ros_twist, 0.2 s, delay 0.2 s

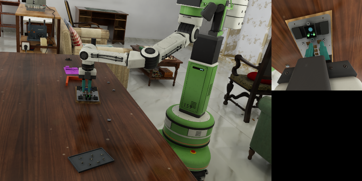R 814 -340 50, 0 0 -100, 73 -69 0, 21. Base. Camera 1862 640 629, -79 -49 -36, -56 82 13

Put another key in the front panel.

twist: {linear: {x: 0.089, y: 0.190, z: 0.014}, angular: {x: 0.00, y: 0.00, z: 0.00}}
gripper: {position: 0.044}
cmd_vel: {linear: {x: 0.000, y: 0.000}, angular: {z: 0.00}}
